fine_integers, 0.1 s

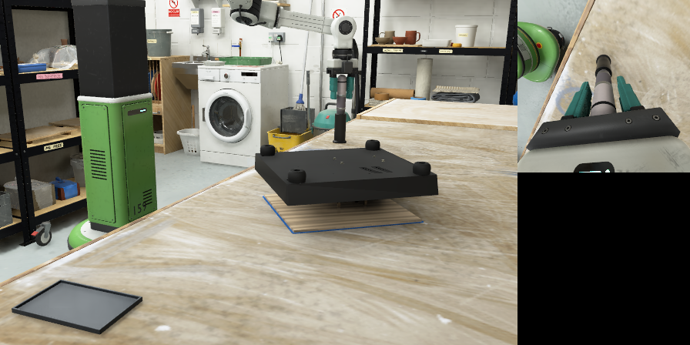R 511 445 162, 1 -1 -100, 71 71 0, 48. Base. Camera 1099 -1311 375, -44 86 -26, 89 46 0
51072,44462,16215,11930,28874,-133,4783,0,0,0

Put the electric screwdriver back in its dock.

51071,44445,16214,11932,28875,-130,4783,0,-1,-1
